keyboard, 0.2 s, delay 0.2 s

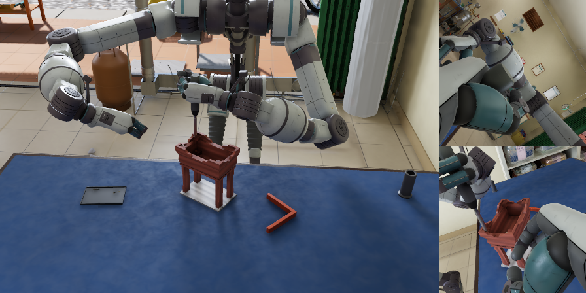R -278 783 1292, 33 70 64, 86 6 -51, 2, tips 24 42 133, 27 75 135, 9 54 93. L -125 651 1412, -53 -6 85, 84 7 53, 0, tips 48 -80 125, 30 -52 80, 7 -50 81. Base. Camera 1803, 0 55 83, 100 0 0

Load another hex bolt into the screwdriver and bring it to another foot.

R> x1 L> f2 w2
